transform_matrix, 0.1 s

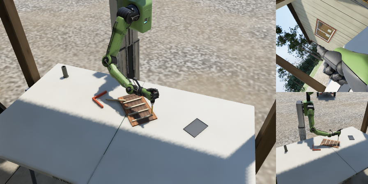R 546 -351 225, 67 73 14, 73 -68 8, 0, tips 65 95 80, 23 34 63, 5 30 58, -11 29 56. Base. Camera 1180 -1316 1197, -50 57 -65, 76 65 -1
matrix: -0.154 0.726 0.671 0.546 -0.048 -0.683 0.729 -0.351 0.987 0.080 0.140 0.225; gripper: 0.000; thumb: 0.065 0.095 0.080; index: 0.023 0.034 0.063; middle: 0.005 0.030 0.058; ring: -0.011 0.029 0.056
base: 0.000 0.000 0.000

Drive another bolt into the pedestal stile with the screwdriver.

matrix: -0.154 0.726 0.671 0.546 -0.049 -0.683 0.729 -0.352 0.987 0.079 0.140 0.224; thumb: 0.064 0.096 0.080; index: 0.022 0.039 0.060; middle: 0.005 0.036 0.056; ring: -0.011 0.032 0.051
